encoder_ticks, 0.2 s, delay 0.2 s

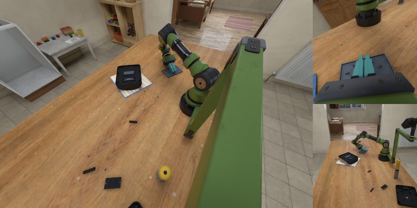R joints 22 68 -33 73 -114 -138 -149, 239 -231 28, -73 51 -46, 58 81 -1, 6. Camera 16 436 537, 29 -51 -81, -87 -49 0
2297,2825,1678,2876,757,474,348,6

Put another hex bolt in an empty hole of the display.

2245,2737,1663,2926,805,500,480,0
